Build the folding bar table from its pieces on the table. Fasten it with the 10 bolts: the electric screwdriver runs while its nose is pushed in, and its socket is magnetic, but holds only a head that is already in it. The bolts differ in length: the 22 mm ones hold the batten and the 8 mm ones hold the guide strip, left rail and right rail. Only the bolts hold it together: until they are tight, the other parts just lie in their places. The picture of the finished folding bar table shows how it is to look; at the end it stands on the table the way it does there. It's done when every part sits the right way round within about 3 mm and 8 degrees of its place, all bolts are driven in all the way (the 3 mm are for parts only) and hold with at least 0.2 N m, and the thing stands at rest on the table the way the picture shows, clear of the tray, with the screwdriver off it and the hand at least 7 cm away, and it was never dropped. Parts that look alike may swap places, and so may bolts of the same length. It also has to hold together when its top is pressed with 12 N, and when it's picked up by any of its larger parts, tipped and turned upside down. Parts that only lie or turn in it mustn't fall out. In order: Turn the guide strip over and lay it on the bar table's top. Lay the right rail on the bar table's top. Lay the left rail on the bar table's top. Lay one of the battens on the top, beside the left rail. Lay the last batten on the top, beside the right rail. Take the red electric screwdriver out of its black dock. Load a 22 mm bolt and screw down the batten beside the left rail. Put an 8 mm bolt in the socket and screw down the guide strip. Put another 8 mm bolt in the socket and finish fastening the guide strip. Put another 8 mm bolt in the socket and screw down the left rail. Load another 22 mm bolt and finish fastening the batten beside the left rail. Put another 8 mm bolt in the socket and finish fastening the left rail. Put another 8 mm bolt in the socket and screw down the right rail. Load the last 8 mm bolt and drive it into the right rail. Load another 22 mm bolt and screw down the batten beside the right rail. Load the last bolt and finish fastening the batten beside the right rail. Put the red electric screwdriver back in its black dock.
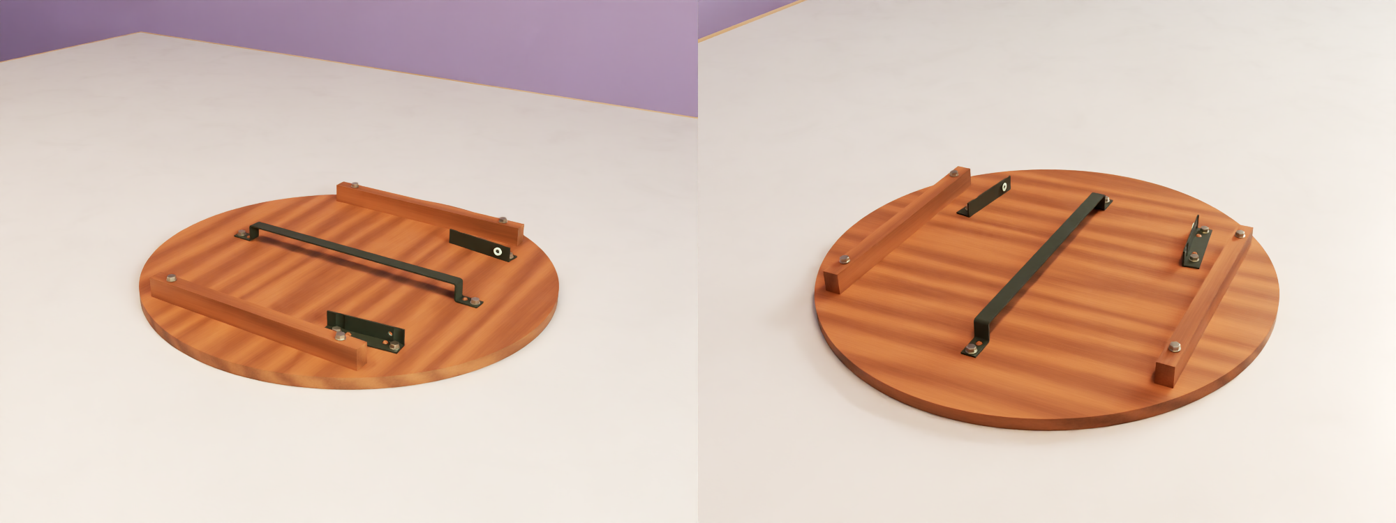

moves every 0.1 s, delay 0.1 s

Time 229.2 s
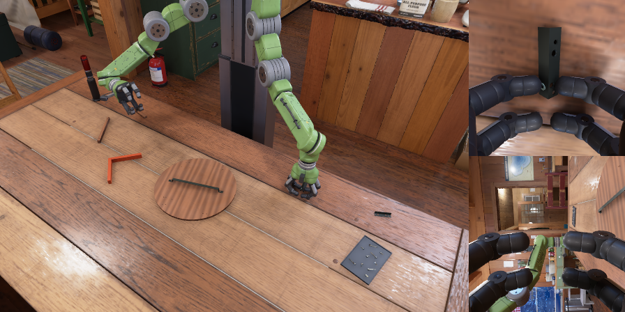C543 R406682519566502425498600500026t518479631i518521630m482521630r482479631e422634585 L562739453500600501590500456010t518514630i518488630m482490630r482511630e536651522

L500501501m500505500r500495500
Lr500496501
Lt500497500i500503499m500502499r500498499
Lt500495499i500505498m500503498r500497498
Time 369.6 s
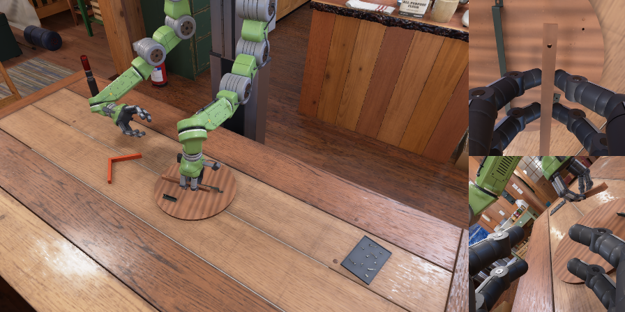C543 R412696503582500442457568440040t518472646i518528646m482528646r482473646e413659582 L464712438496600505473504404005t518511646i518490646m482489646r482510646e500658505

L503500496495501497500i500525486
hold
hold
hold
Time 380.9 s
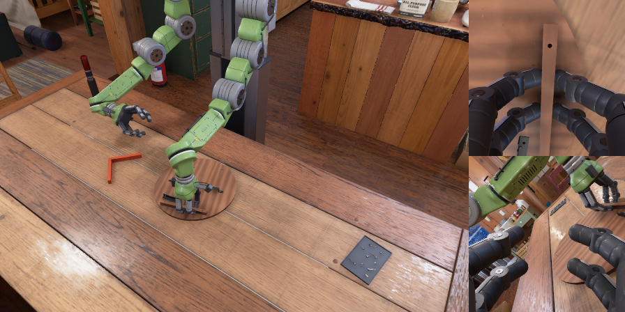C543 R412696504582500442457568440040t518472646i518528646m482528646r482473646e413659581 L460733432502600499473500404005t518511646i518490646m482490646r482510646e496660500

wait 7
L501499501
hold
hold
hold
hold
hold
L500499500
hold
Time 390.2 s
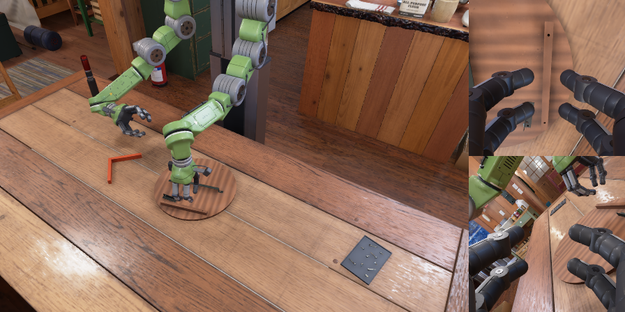C543 R412696503582500442457568440040t518472646i518528646m482528646r482473646e413659582 L460714432502600499473500404023t518519646i518480647m482480646r482520647e496656501

R501483501e498484498 L500483501e499485499
R501476501e498476498 L501475501e499476499
R501473501e498473498 L501473501e499473499
R501473501e498474498 L501474501e499473499
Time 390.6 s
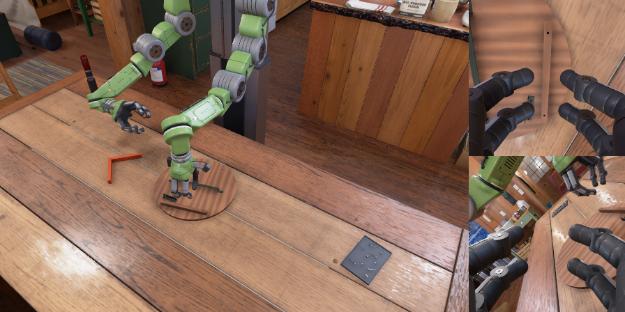C543 R412690503582500442458568440040t518472646i518528646m482528646r482473646e413653582 L459708432502600499473500404023t518519646i518480647m482480646r482520647e496651501

R501478501e498478498 L501479501e499477499
R501486501 L501485501
R500494500
hold
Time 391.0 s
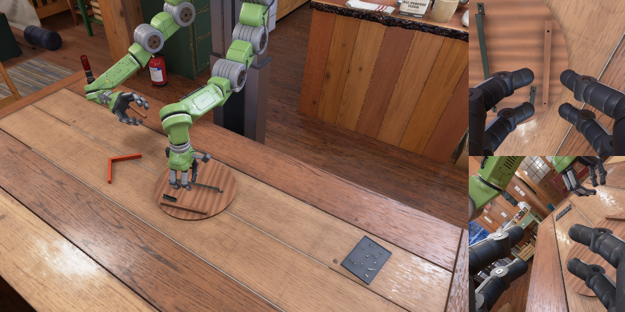C543 R413681504582500442457568440040t518472646i518528646m482528646r482473646e413644582 L460699432502600499473500404023t518519646i518480647m482480646r482520647e496642501

hold
hold
L500499501
hold
hold
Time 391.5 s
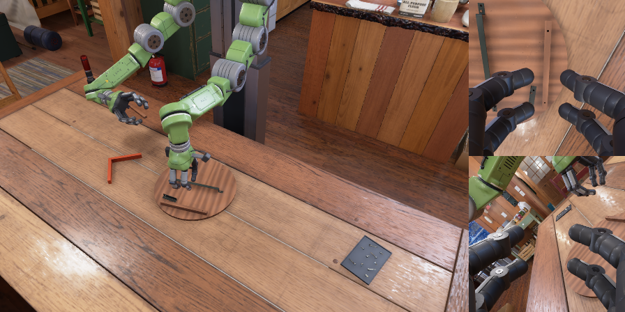C543 R412681503582500442457568440040t518472646i518528646m482528646r482473646e413644581 L459699432502600499473500404023t518519646i518480647m482480646r482520647e496642501

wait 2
B497502500
L501499501 B489508500
B476516500
B464524500
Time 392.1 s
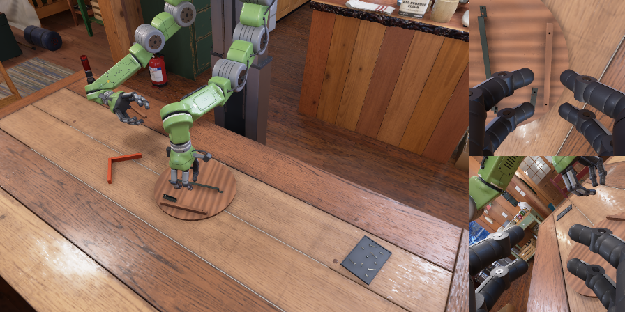C543 R414681504582500442458568440040t518472646i518528646m482528646r482473646e415644582 L461700433502600499473500404023t518519646i518480647m482480646r482520647e498642502

B455531500
B451535500
B450535499
B452532499
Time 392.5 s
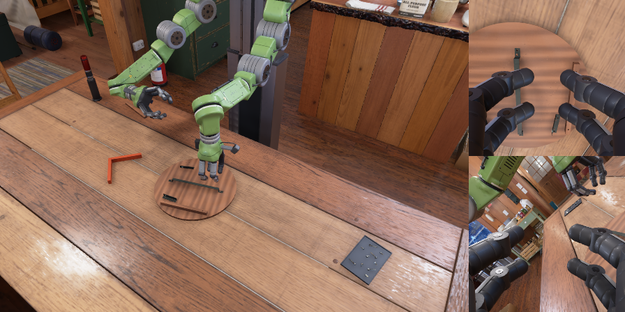C543 R441680514582500442457567440040t518472646i518528646m482528646r482473646e441644592 L488699443501600499473499404023t518519646i518480647m482480646r482520647e523642511

B458528500
B468522500
B481514500
hold
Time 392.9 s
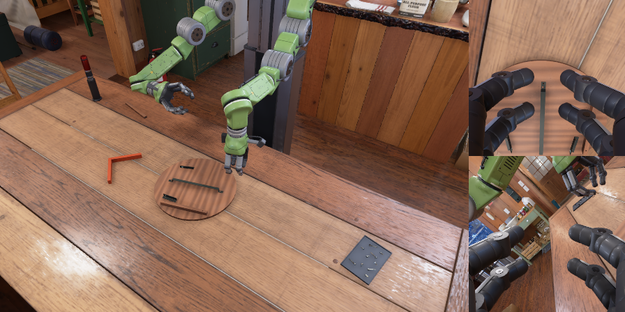C543 R456680520582500442457567440040t518472646i518528646m482528646r482473646e456644598 L503699449501600499473499404023t518519646i518480647m482480646r482520647e538642517

hold
hold
hold
hold
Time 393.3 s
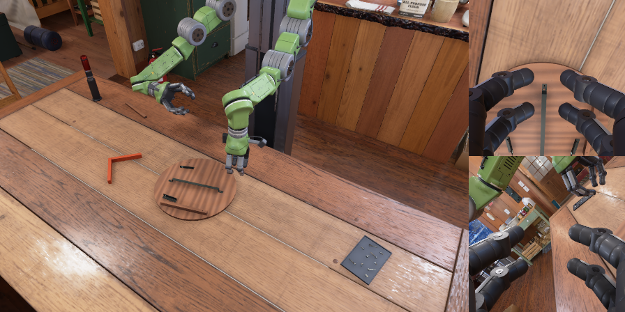C543 R454681519582500442458568440040t518472646i518528646m482528646r482473646e456644598 L502700448502600499473500404023t518519646i518480647m482480646r482520647e539642517

hold
hold
hold
hold
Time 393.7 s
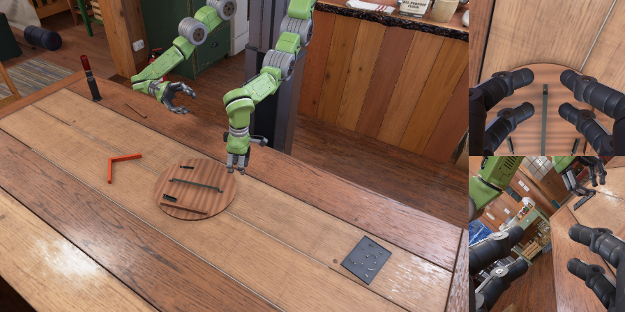C543 R456680520582500442457568440040t518472646i518528646m482528646r482473646e456644598 L503699449502600499473499404023t518519646i518480647m482480646r482520647e539642517

hold
hold
hold
hold
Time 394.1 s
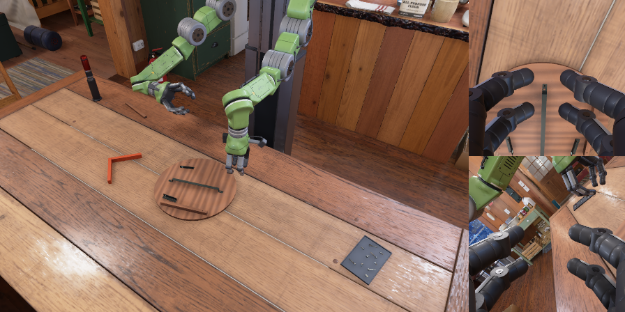C543 R455681520582500442457568440040t518472646i518528646m482528646r482473646e456644598 L502699448502600499473500404023t518519646i518480647m482480646r482520647e539642517

hold
Rt500498500i500502500m500502500r500497500
R498501504500500502500t500492500i500508500m500508500r500492500
R494502508499500504500t500487500i500513500m500513500r500486500
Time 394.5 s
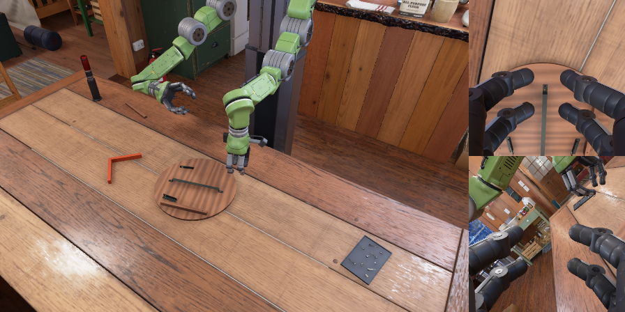C543 R455681520582500442457568440042t518471646i518529646m482529646r482471646e456644598 L502699448502600499473500404023t518519646i518480647m482480646r482520647e539642517

R489504514499500508500t500484500i500517500m500517500r500483500
R485506521498500512500t500483500i500518500m500518500r500482500
R479509529498500517500t500482500i500518500m500518500r500482500
R474511535497500520500t500482500i500518500m500518500r500482500
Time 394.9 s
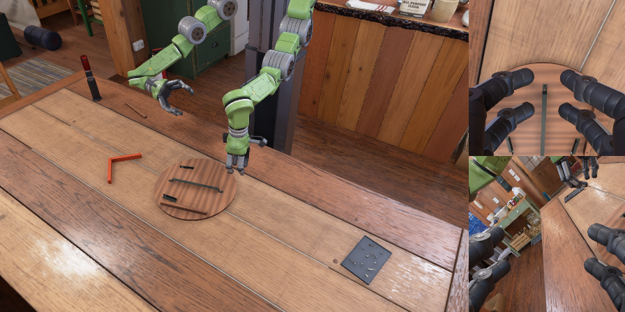C543 R449684528580513442446558439087t518448647i518551647m482551647r482449646e456644602 L502699448502600499473500404023t518519646i518480647m482480646r482520647e539642517

R471513539497500523500t500486500i500517500m500517500r500483500
R469514540497500524500t500489500
R468514541497500525500
R468514541497500525500
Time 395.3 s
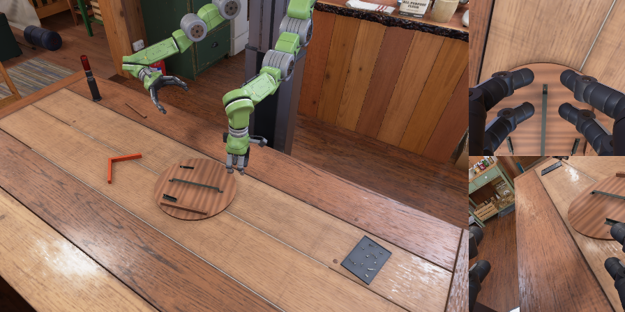C543 R437690542573532440432537437119t518433647i518567647m482567647r482433647e457643607 L502699448502600499473500404023t518519646i518480647m482480646r482520647e539642517

R469514541497500524500t500501500
R468514541497500524500t500501500
R468515541498500525500
R468515541498500525500
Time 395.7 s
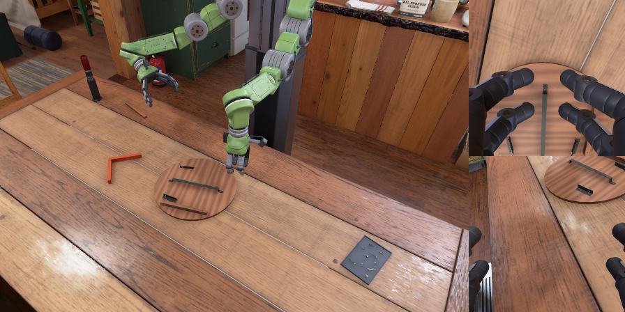C543 R423697559558552437423509437120t518432647i518568647m482568647r482432646e459645612 L502699448502600499473500404023t518519646i518480647m482480646r482520647e539642517

R469515540497500525500e507517510
R469515540497501525500 Le499500499
R470516541497501525500
R470514540497501525500
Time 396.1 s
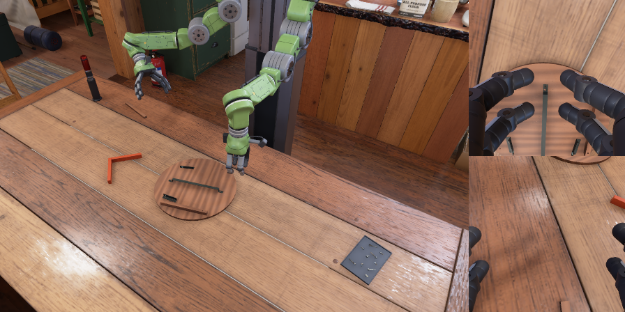C543 R408705577533567433425475438120t518432647i518568647m482568647r482432646e462653618 L502699448502600499473499404023t518519646i518480647m482480646r482520647e539642517

R470515540498500524500
R470515539498500524500
R473513534498501521500
R478511528498501518500
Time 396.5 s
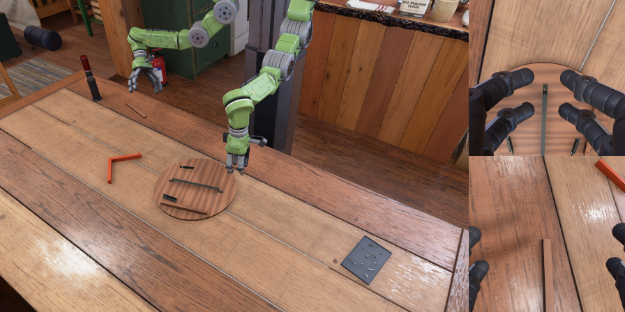C543 R396711591513571431436453440120t518432647i518568647m482568647r482432646e462657621 L502699448502600499473500404023t518519646i518480647m482480646r482520647e539642517

R485507521499501513500
R491505514500501509500
R495502507
hold
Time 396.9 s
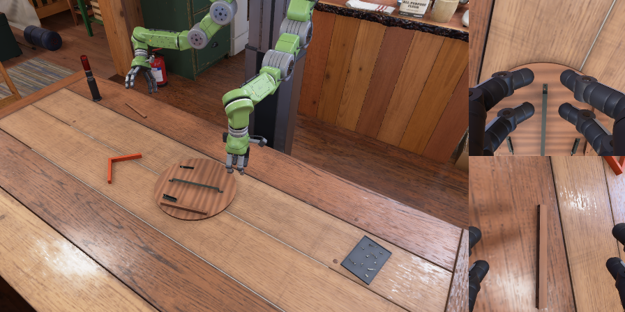C543 R389715599501571429444442441120t518432647i518568647m482568647r482432646e462659623 L502699448502600499473500404023t518519646i518480647m482480646r482520647e539642517

hold
hold
hold
R501499501
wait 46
R501500499501500500500t500504500i500496500m500496500r500504500
R501502495504501500500t500509500i500490500m500491500r500510500
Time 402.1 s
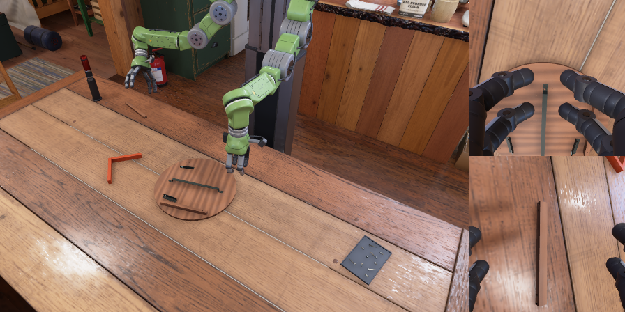C543 R389715599500571430444442441120t518432647i518568647m482568647r482432646e462659623 L502699448502600499473500404023t518519646i518480647m482480646r482520647e539642517

R501505489510502500500t500511500i500488500m500488500r500512500
R502510481518504499500t500509500i500488500m500489500r500512500
R503514474525506498500t500506500i500488500m500488500r500512500
R503517467530508497500t500505500i500488500m500488500r500512500
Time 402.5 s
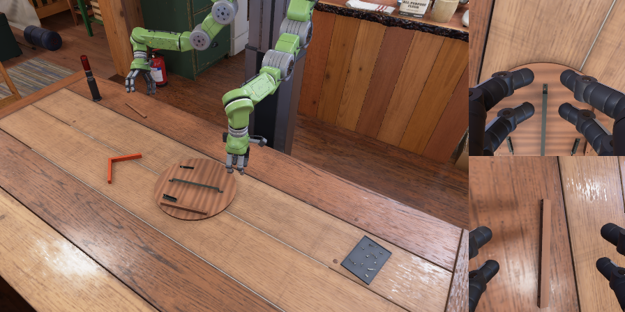C543 R389717595499580440441451435096t518443647i518556647m482556647r482444647e464660620 L502699448502600499473500404023t518519646i518480647m482480646r482520647e539642517

R503517465532509498500t500505500i500488500m500488500r500512500
R502516468531508499500t500507500i500488500m500488500r500512500
R502513474526507499500t500508500i500488500m500488500r500512500
R501509482518505499500t500509500i500488500m500488500r500512500
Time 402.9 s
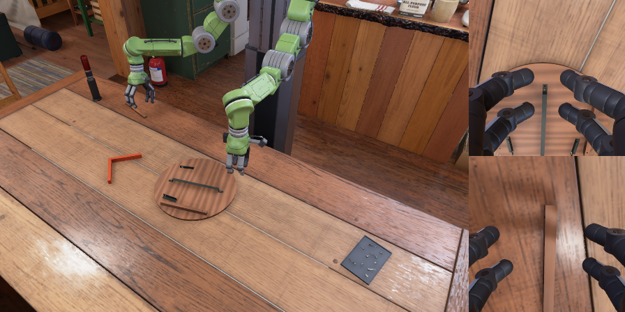C543 R390725583498598480432484428075t518450647i518541647m482542647r482459647e465660613 L502699448502600499473500404023t518519646i518480647m482480646r482520647e539642517

R501505489511503500500t500509500i500488500m500488500r500512500
Rt500510500i500495500m500495500r500505500
R502500499t500512500i500495500m500495500r500505500
R502500501500500500500t500512500i500497500m500496500r500503500
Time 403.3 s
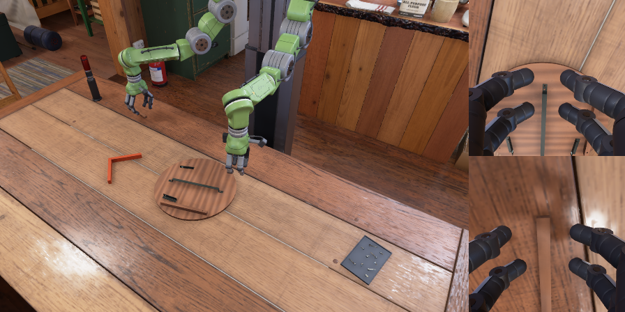C543 R390728577498600499428498430050t518462647i518528647m482529647r482472647e461659609 L502699448502600499473500404023t518519646i518480647m482480646r482520647e539642517

R501500501t500503499i500493499m500493499r500507499
Rt500510497i500482495m500481495r500518495
Rt500518494i500472489m500472489r500528489
Rt500519494i500475489m500475489r500525489
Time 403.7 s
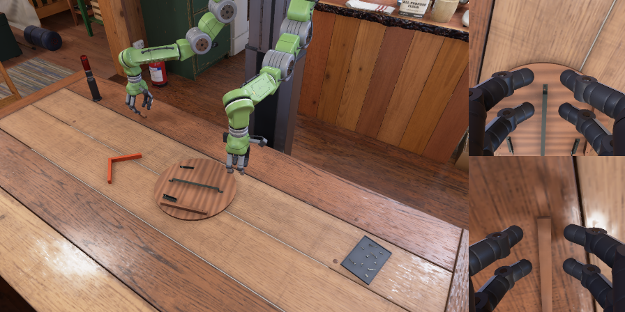C543 R391728578498600499428498430032t518472646i518520645m482520645r482480645e461659609 L502699448502600499473500404023t518519646i518480647m482480646r482520647e539642517

Rt500495502i500514504m500515504r500485504
Rt500488505r500481507
hold
hold
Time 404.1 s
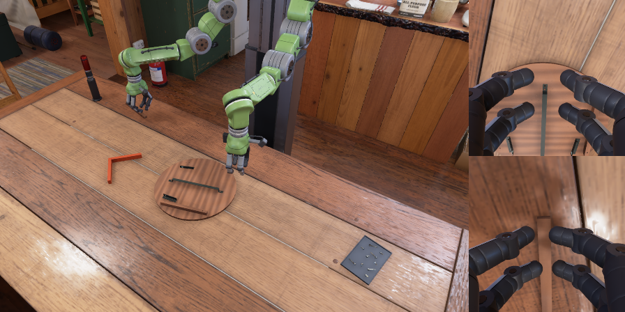C543 R391728578498600499428498430021t518479645i518516644m482517645r482483645e461659609 L502699448502600499473500404023t518519646i518480647m482480646r482520647e539642517

hold
hold
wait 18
R500502502
R499505503
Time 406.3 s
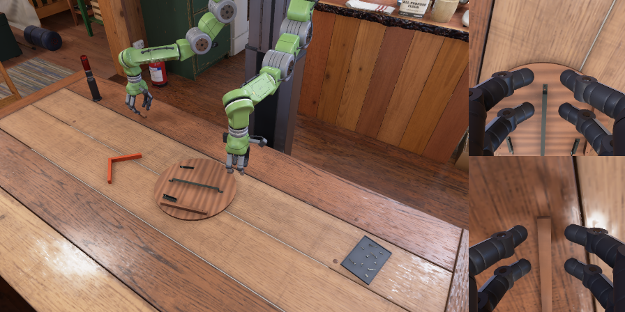C543 R391728578498600499428498430033t518475647i518524646m482525646r482476647e461659609 L502699448502600499473500404023t518519646i518480647m482480646r482520647e539642517

R498509505
R497511505501500499500
R497512504
R498512503
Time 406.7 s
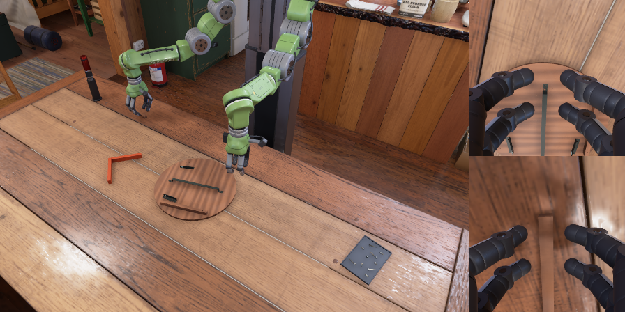C543 R390732579499600500428499430033t518475647i518524646m482525646r482476647e460660609 L502699448502600499473500404023t518519646i518480647m482480646r482520647e539642517

R499511503
R501509502
R501505501
R502504501
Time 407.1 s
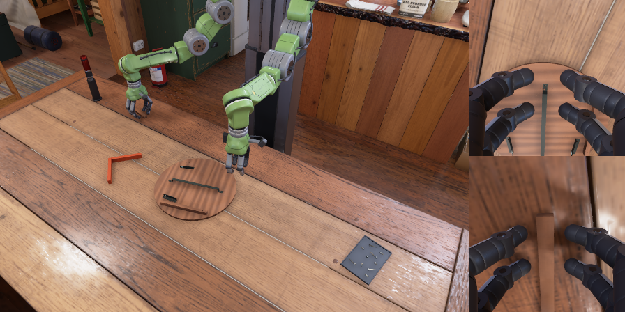C543 R389736580499600500428500430033t518475647i518524646m482525646r482475647e458660608 L502699448502600499473500404023t518519646i518480647m482480646r482520647e539642517

Rr500499500
R501504500
Ri500501501
Rt500499500m500500501r500499501
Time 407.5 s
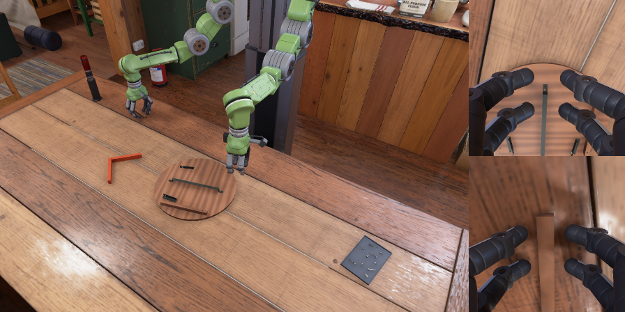C543 R389736580499600500428500430033t518475646i518524646m482525646r482475646e458660608 L502699448502600499473500404023t518519646i518480647m482480646r482520647e539642517

hold
Ri500502501m500501501
Ri500503501
hold
Rt500504500i500496500m500496500r500504500
hold
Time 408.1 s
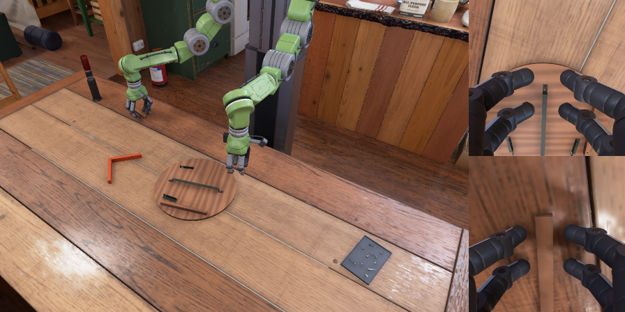C543 R389736580499600500428499430033t518475646i518523646m482524646r482475646e458660608 L502699448502600499473500404023t518519646i518480647m482480646r482520647e539642517

Rt500504500m500495500
Rt500504500i500496500m500495500r500505500
Rt500504500i500496500m500495500
Rt500504500i500496500m500495500
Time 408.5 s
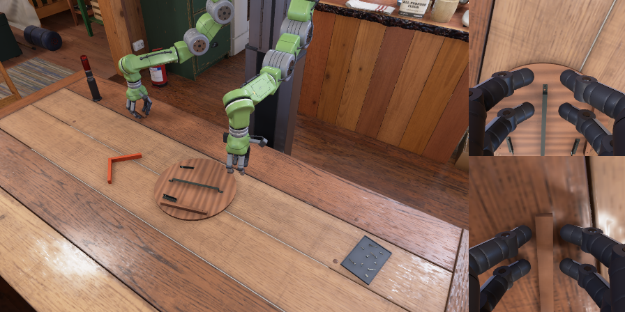C543 R389736580499600500428499430024t518480646i518520646m482520646r482476646e458660608 L502699448502600499473500404023t518519646i518480647m482480646r482520647e539642517

Rt500504500i500496500m500495500r500505500
Rt500504500i500496500m500495500
Rt500505500i500496500m500495500r500505500
Rt500505500i500496500m500495500r500505500
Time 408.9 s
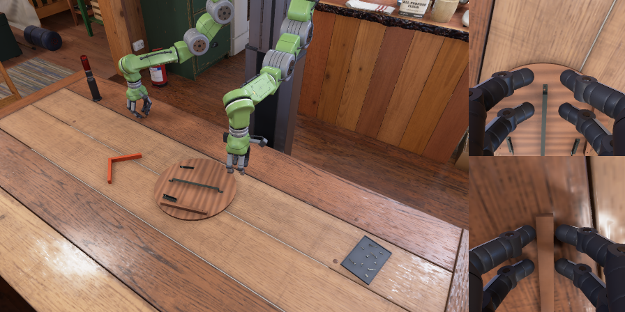C543 R389736580499600500429500430016t518483647i518515646m482514646r482481646e458660608 L503699448502600499473500404023t518519646i518480647m482480646r482520647e539642517

Rt500505500i500496500m500495500r500504500
Rt500506500i500496500m500495500r500505500
R501503501t500502499i500499499m500498499r500501499
R501501501t500509496i500489496m500488495r500511496
R501498501t500516493i500480490m500479489r500521491
